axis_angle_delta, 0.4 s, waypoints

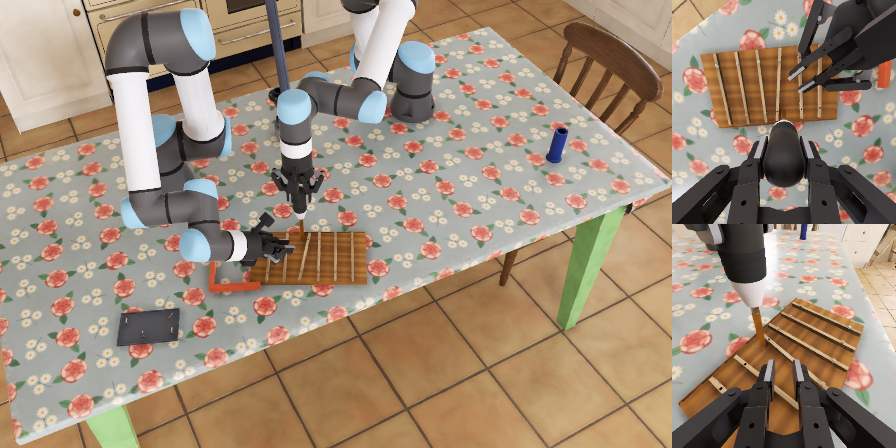R 505 -223 839, -14 82 -55, 98 17 2, 20. L 458 -152 952, 4 -3 -100, -50 -87 1, 35. Camera 1603 -565 2151, -62 28 -73, 42 91 -1

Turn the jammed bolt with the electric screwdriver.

right position: -1.2 3.1 1.3; rotation: 0.18 0.11 0.98 32.7
left position: 0.0 0.0 0.0; gripper: 2.5
